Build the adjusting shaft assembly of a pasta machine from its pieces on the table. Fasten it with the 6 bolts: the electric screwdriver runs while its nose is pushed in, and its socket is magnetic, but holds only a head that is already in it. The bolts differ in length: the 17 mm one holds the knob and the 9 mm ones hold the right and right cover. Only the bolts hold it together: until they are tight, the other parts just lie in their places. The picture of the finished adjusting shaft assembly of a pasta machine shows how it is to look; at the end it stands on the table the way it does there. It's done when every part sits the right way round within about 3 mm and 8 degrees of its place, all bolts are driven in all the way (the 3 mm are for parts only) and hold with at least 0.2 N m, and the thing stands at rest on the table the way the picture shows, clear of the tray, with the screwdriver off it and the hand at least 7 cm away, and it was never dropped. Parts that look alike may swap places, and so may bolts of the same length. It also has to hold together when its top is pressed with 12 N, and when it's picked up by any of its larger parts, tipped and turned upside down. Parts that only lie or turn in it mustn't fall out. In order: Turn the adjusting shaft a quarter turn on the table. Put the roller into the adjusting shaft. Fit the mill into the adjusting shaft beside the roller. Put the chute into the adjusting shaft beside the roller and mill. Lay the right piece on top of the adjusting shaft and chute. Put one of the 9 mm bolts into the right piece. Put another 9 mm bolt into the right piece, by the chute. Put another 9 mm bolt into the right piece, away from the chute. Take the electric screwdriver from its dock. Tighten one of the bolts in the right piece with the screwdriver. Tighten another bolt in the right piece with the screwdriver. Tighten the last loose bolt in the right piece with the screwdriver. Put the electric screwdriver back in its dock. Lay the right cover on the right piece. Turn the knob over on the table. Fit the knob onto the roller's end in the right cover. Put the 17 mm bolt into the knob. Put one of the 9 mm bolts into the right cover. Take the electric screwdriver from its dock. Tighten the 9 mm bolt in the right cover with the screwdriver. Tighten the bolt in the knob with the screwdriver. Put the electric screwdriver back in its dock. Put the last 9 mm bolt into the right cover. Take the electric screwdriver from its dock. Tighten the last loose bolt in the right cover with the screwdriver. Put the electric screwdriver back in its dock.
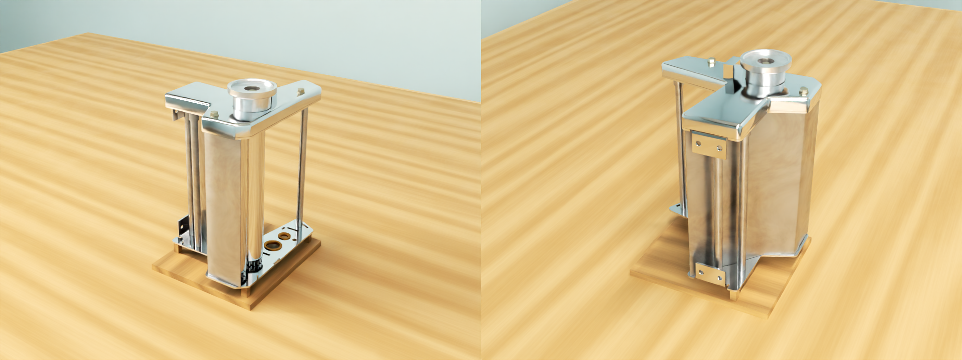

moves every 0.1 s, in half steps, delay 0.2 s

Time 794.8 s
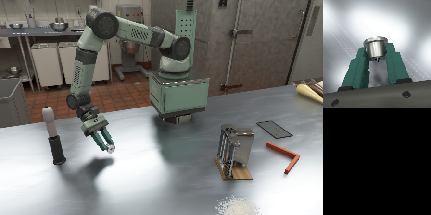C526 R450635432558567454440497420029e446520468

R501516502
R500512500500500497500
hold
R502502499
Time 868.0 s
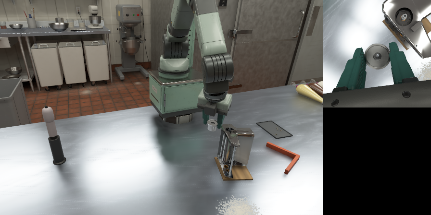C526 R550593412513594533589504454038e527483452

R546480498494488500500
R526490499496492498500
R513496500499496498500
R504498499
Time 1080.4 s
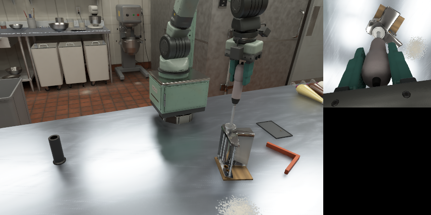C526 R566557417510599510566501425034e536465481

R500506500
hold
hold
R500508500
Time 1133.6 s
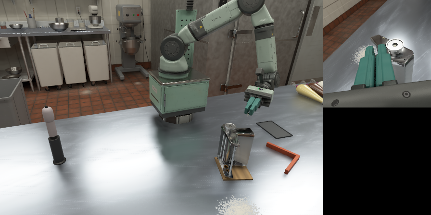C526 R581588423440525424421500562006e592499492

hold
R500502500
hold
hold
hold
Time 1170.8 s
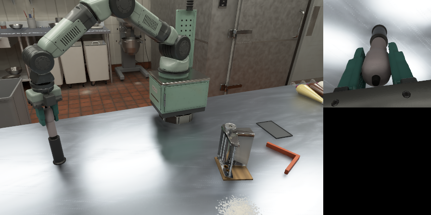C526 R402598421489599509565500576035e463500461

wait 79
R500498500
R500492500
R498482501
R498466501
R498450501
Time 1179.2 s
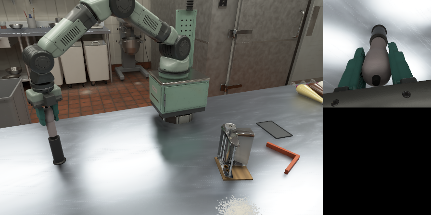C526 R402598421489599509565500576035e463500461

R500434500
R501424502
R503420500
R506420498500502500500
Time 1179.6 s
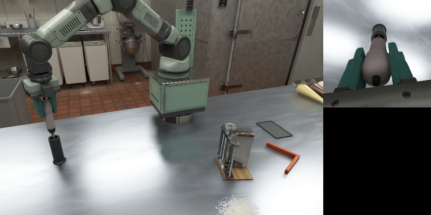C526 R402588421489599508565501576035e465495464

R519430494500506500500
R538440492502510499500
R558456488503518497500
R575470486503524497500
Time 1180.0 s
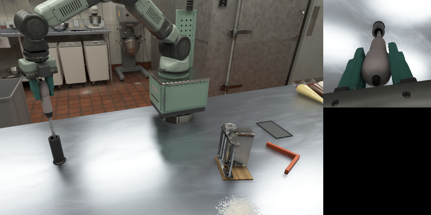C526 R404572421490599509567501575035e469489467

R586480487503526497500
R592482488502528496500
R597482488503530497500
R602484490503530497500
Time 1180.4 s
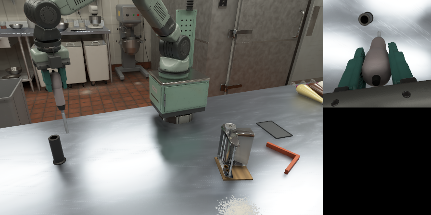C526 R419565418493599512578498563035e478482466

R602486490503528497500
R599488490503528497500
R600488491503528500500
R600488497503526500500
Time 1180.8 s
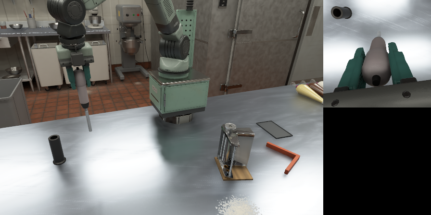C526 R440562416497599515589496544035e490476467

R601486496502526499500
R597488497502528499500
R597490497503526500500
R600490497501526502500
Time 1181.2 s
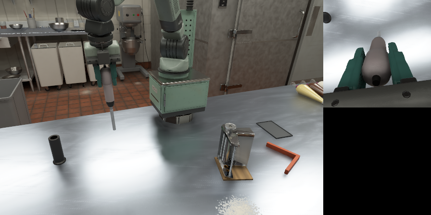C526 R462559415500599517597496525035e500471470

R601488498501526502500
R601488501501528502500
R595488504501526502500
R596490505500526500500
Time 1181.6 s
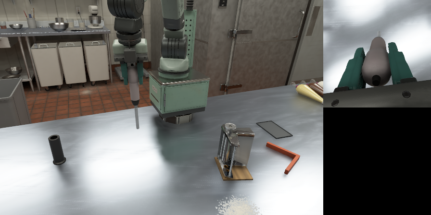C526 R483558414502598518600497505035e509467474

R596490505500526500500
R597488507501526502500
R595488506501526502500
R596488508498526501500
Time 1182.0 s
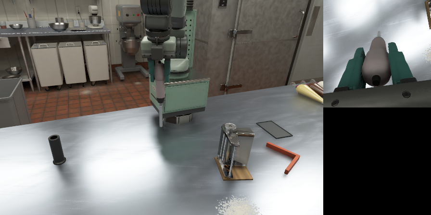C526 R504556415504598517599498485035e516464478

R598488511498524501500
R597490512500524503500
R601490514498526501500
R597492515498526501500
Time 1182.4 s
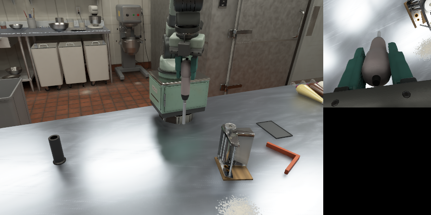C526 R525553417506599516594500467035e522463483

R594490515498526501500
R594488515498526501500
R587492516497524500500
R580498516497520500500
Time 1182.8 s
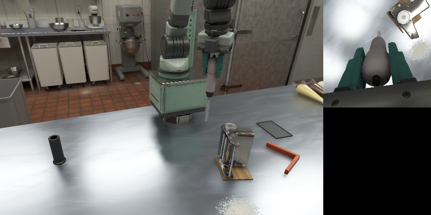C526 R546552420507599514586501449035e527462486

R563506515500516500500
R541514508500512500500
R521516503
R510514502
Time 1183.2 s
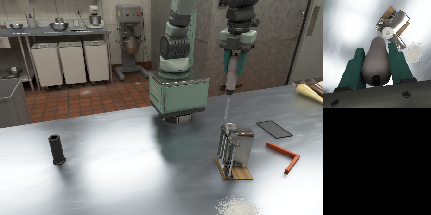C526 R563552424508599512577501437035e531462488

R503510500
R500506500
R500502500500502500500
hold
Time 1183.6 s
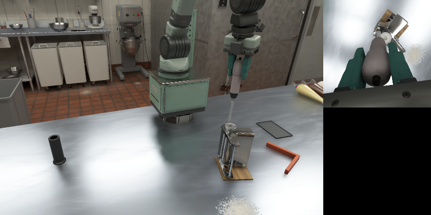C526 R566555424508599511576501434035e533462487

hold
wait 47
R501498502
R503500503
R507502505
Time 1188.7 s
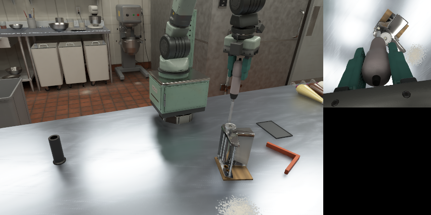C526 R566555424508599511575501434035e533462486

R507502505
R507502505
R507502505
R505502503
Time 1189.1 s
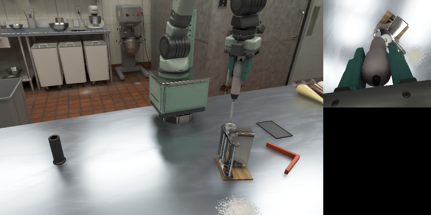C526 R567556425508599511575501434035e533462487

R503502503
R501500502
hold
hold
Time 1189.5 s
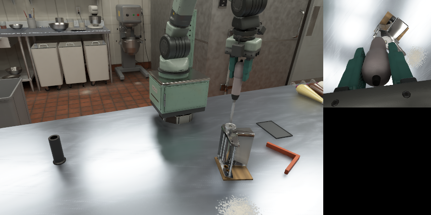C526 R568557426508599511575501434035e533462487

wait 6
R500500500
hold
R500502500
hold
R500500500
R500500500
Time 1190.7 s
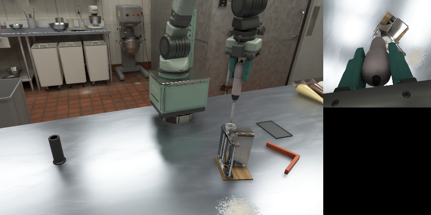C526 R568557426508599511575501434035e533462487

R500502500
hold
R500500500
R500500500
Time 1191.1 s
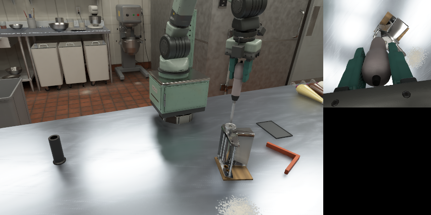C526 R568558426508599511575501434035e533463486

R500502500
R500498500
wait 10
R498500501
R497500503
R496502501
hold
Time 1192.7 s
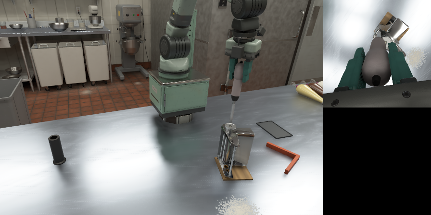C526 R568558426509599511575501434035e533463486

R499500498
R500500497
R500500497
R502500496
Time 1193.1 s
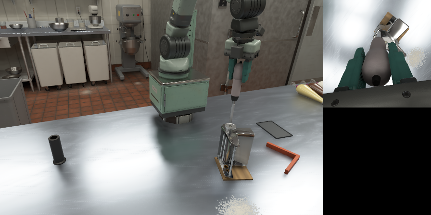C526 R568558426509599511575501434035e533462486

hold
R503500497
R503500500
R504500502
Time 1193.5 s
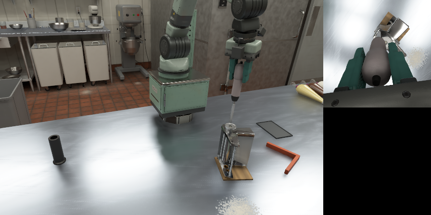C526 R568558426508599512575502434035e534463485

hold
R503500503
hold
R500500503
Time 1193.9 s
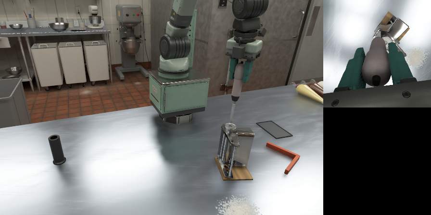C526 R568558426508599511575502434035e534463486

R497500503
hold
R497500500
hold
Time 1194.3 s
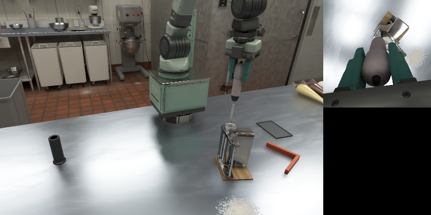C526 R568558426508599510575501434035e534462487

R500500497
hold
R502500499
hold
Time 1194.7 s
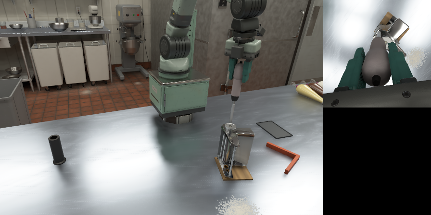C526 R568558426508599511575501434035e533462486

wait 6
R500504500
hold
R500506500
R500506500
R500506500
R500506500
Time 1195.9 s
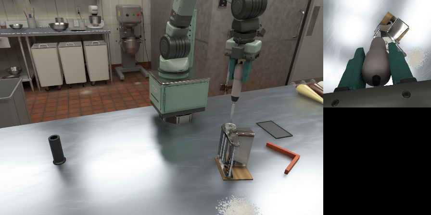C526 R568559426508599511575501434035e534463486

hold
R500506500
R500508500
hold
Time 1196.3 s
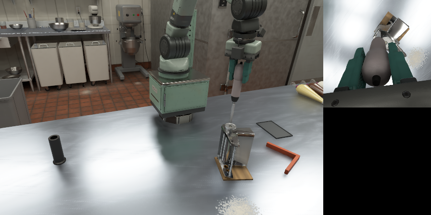C526 R568559426508599511575501434035e534463486

hold
hold
hold
R500506500
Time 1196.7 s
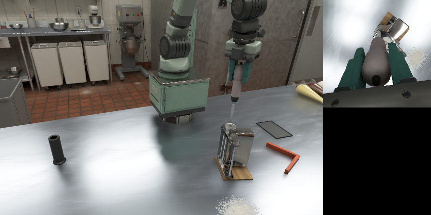C526 R568559426508599511575501434035e534463486

R500508500
hold
hold
hold
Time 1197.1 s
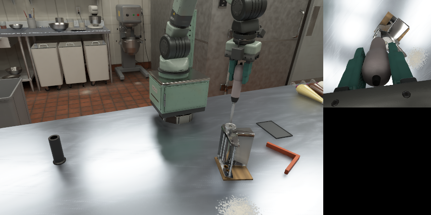C526 R568559426508599511575501434035e534463486

hold
hold
R500508500
hold
